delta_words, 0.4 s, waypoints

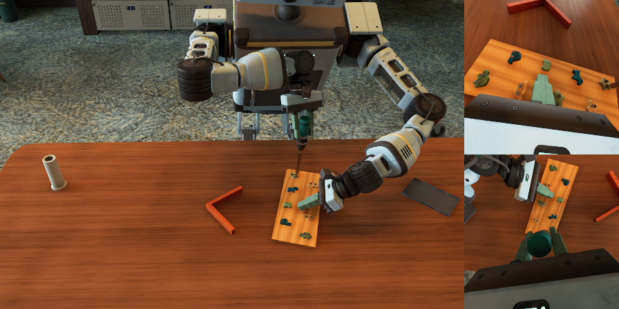R 214 703 977, 12 91 -40, -96 0 -28, 33. L 209 871 837, -75 65 11, 15 1 99, 0. Base. Camera 893, 0 63 78, 100 0 0

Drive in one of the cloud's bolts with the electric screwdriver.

R right 34 up 10 near 40 tipnear 1 cw 1 close 33 L right 2 down 14 away 2 tipaway 1 tipright 2 B500500500
